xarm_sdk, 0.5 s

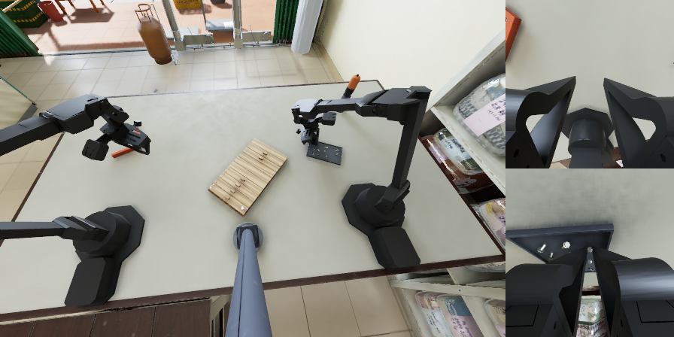R 375 -344 17, -25 -53 -81, 90 -43 0, 7. L 302 342 149, 1 0 -100, -49 -87 -1, 34. Head -6 60. Camera -94 -7 652, 50 -5 -87, -10 -100 0
right.set_servo_cartesian([375.2, -344.2, 16.8, -179.7, 36.1, 65.0])
right.set_gripper_position(85)
left.set_servo_cartesian([302.0, 341.6, 148.8, -179.6, -0.3, -29.1])
left.set_gripper_position(434)
head.move(-5.6, 60.0)

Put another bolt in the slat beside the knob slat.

right.set_servo_cartesian([374.4, -344.9, 22.7, -179.8, 36.2, 64.7])
right.set_gripper_position(20)
left.set_servo_cartesian([301.9, 341.6, 148.6, -179.6, -0.3, -29.2])
left.set_gripper_position(430)
